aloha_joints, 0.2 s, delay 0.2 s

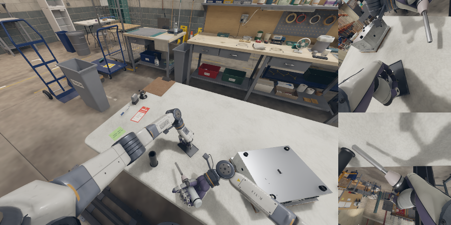R joints 13 37 -50 105 -79 72 -69, 276 7 876, -34 92 21, -35 9 -93, 0, tips 16 41 123, 17 49 125, 6 41 75, -10 39 73, -22 38 70. L joints 52 -3 -48 34 73 -80 -97, 564 -23 772, 0 0 -100, 45 89 0, 0, tips 18 -40 106, 19 -54 107, 6 -44 66, -10 -42 58, -22 -41 53. Torso joints 750. Base. Camera 132 12 1466, 71 11 -70, 15 -99 0
[0.899, -0.044, -0.834, 0.594, 1.268, -1.395, -1.688, 0.00, 0.018, -0.040, 0.106, 0.019, -0.054, 0.107, 0.006, -0.044, 0.066, -0.010, -0.042, 0.058, -0.022, -0.041, 0.053, 0.229, 0.644, -0.868, 1.841, -1.385, 1.264, -1.207, 0.00, 0.016, 0.041, 0.123, 0.017, 0.049, 0.125, 0.006, 0.041, 0.075, -0.010, 0.039, 0.073, -0.022, 0.038, 0.070, 0.750, 0.000, 0.000, 0.000]

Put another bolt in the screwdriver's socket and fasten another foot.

[0.771, 0.101, -0.776, 0.896, 1.262, -1.381, -1.333, 0.00, 0.018, -0.042, 0.105, 0.019, -0.051, 0.106, 0.006, -0.044, 0.066, -0.010, -0.042, 0.058, -0.021, -0.041, 0.053, 0.231, 0.646, -0.869, 1.847, -1.392, 1.262, -1.199, 0.00, 0.023, 0.071, 0.107, 0.024, 0.016, 0.105, 0.007, 0.041, 0.071, -0.010, 0.040, 0.066, -0.021, 0.039, 0.060, 0.750, 0.000, 0.000, 0.000]
